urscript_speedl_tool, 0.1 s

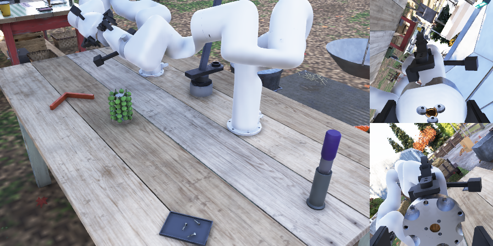R -282 322 1177, 59 0 -81, -60 67 -44, 89. L -256 324 1135, -58 -1 81, -39 -87 -29, 76. Camera 644, 0 51 86, 100 0 0

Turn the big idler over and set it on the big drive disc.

speedl(in_tool([0.005, -0.002, -0.070, 0.00, 0.00, 0.00]), a=5) # right
rq_move(0) # right
speedl(in_tool([0.000, 0.000, 0.000, 0.00, 0.00, 0.00]), a=5) # left
rq_move(78) # left
